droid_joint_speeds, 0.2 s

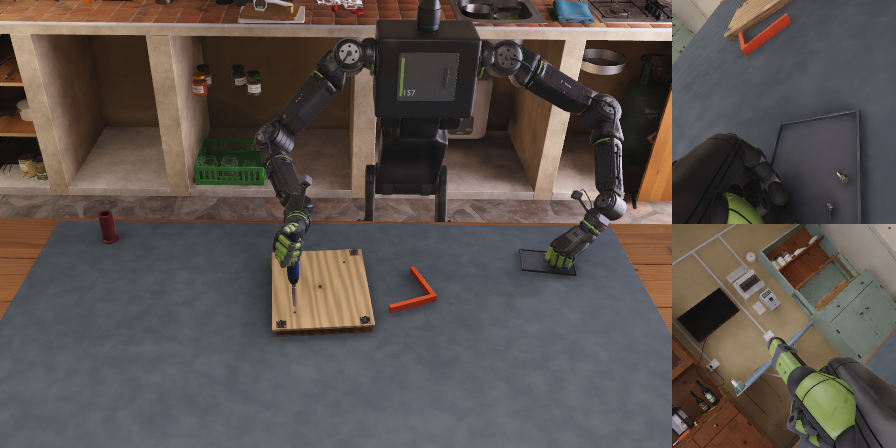R joints 32 43 -41 78 119 23 13, 679 -315 250, 82 57 -7, 57 -80 19, 0, tips 65 95 80, 22 42 66, 5 42 71, -12 39 72, -29 44 70. L joints 25 65 -54 77 118 -49 -83, 395 370 2, -3 -6 -100, -42 91 -4, 0, tips 17 -37 106, 18 -57 108, 6 -43 74, -10 -40 66, -22 -39 59. Torso joints 473. Base. Camera 1916 -252 1201, -82 0 -57, 0 100 1

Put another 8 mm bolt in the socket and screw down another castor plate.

[0.00, 0.00, 0.00, 0.00, 0.00, 0.00, 0.00, 1.00, 0.000, 0.000, 0.000, 0.000, 0.000, 0.000, 0.000, 0.000, 0.000, 0.000, 0.000, 0.000, 0.000, 0.000, 0.000, 0.14, -0.08, 0.00, -0.18, 0.03, -0.30, 0.07, 1.00, 0.000, 0.000, 0.000, 0.000, 0.000, 0.000, 0.000, 0.000, 0.000, 0.000, 0.000, 0.000, 0.000, 0.000, 0.000, 0.000, 0.000, 0.000, 0.00]
